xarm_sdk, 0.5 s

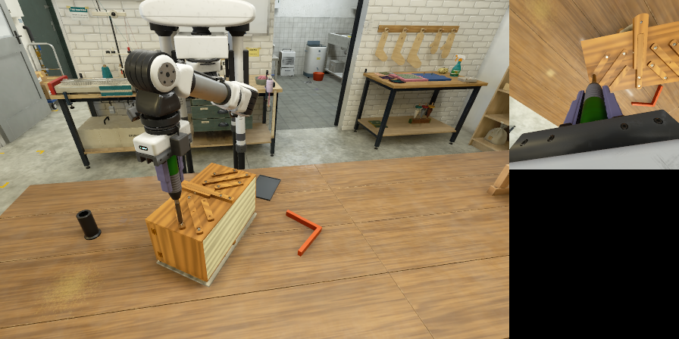R 866 -68 1062, 0 0 -100, -86 51 0, 31. Base. Camera 1335 30 1380, -83 14 -54, 15 99 2
arm.set_servo_cartesian([865.7, -68.3, 1062.4, -179.9, -0.1, -120.3])
arm.set_gripper_position(238)
base.move(0.0, 0.0, 0.0)

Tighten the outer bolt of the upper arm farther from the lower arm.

arm.set_servo_cartesian([866.1, -67.1, 1048.6, -179.9, -0.1, -120.3])
arm.set_gripper_position(0)
